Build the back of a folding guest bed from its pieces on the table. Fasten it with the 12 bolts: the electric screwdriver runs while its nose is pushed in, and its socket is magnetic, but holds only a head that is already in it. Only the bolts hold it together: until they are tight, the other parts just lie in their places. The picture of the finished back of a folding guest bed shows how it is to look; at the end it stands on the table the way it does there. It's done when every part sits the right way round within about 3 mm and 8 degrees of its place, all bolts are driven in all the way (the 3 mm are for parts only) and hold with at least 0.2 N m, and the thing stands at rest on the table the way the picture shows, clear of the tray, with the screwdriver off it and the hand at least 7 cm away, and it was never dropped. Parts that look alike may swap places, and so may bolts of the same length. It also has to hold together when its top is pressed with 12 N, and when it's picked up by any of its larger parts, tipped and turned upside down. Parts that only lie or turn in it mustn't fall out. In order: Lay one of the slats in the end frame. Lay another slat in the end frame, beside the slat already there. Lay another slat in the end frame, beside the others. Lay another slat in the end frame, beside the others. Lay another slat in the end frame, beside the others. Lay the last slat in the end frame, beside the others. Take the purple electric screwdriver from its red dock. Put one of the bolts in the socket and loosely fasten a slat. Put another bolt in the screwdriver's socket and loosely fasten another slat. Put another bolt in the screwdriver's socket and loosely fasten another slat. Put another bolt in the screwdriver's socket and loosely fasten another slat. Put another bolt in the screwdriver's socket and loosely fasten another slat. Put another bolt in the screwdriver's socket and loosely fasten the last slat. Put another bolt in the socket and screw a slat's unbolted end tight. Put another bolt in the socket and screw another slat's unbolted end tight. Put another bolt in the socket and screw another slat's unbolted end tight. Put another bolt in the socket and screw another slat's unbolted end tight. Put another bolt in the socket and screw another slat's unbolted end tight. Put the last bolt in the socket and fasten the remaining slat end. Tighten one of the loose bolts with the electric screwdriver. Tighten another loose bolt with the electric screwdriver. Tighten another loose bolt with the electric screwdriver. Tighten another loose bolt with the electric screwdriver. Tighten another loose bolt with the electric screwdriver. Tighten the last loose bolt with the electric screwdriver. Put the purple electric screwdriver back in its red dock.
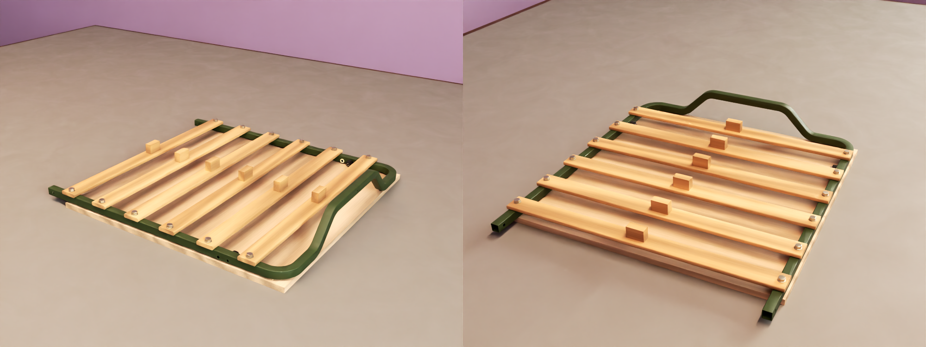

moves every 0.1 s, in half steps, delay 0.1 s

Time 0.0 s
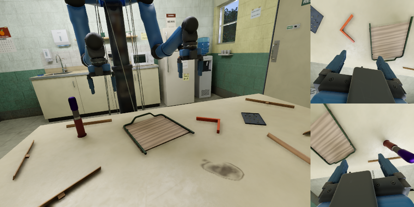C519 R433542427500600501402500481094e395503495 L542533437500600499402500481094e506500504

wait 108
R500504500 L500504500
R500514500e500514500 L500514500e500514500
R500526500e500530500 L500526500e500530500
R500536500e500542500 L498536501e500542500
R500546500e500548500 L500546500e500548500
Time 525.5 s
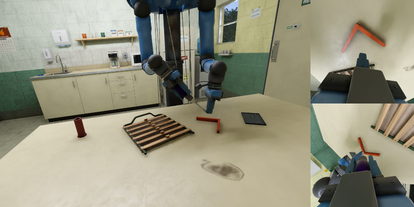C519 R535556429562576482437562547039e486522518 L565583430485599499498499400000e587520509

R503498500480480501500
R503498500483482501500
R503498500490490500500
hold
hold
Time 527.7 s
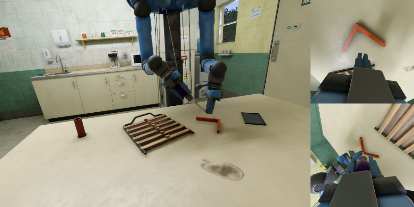C519 R536556429564574481432566530039e486522519 L565583430485599499498499400013e587520509

hold
L504504502500502500500
L517512502498506501500
R496494498500500503500 L528516503498512501500
R489488496499498506500 L529510504497524500500
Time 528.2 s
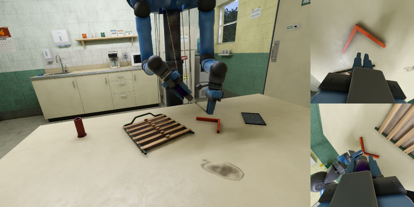C519 R536556429564574481432567530039e486522519 L566584430485599499496499400011e588520509

R488486495498494510500 L528502506497532500500
R493492488495488519500 L529496507497536500500
R500498484494484528500 L529494507496536498500
R504500483494482531500 L529494507496536498500
R503500482494482531500 L528496506497538500500
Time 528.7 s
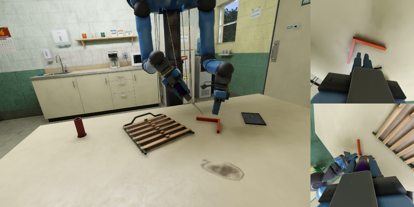C519 R534555426554583483420556522039e488521514 L575585432485599501468496405011e590521511

R503500482494482531500 L528496506496536498500
R503500482494482531500 L529494507496536498500
R502498480494482531500 L530494509496536498500
R502496480494482531500 L530496509497536500503
R503498482494482531500 L528498508497538500500
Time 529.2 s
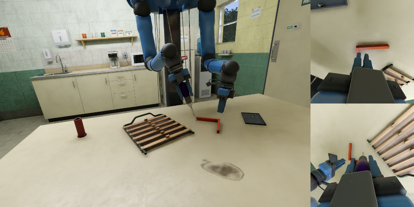C519 R535555420529594485405530504039e493518504 L583584434487599502437493423011e591521512

R503498482493484529500 L529498507496538498500
R503496482494484528500 L529498507496536498500
R503496485496486524500 L529500507497536497496
R501496489497490515500 L529500507497536497500
R499496493498494510500 L529500507497536500500
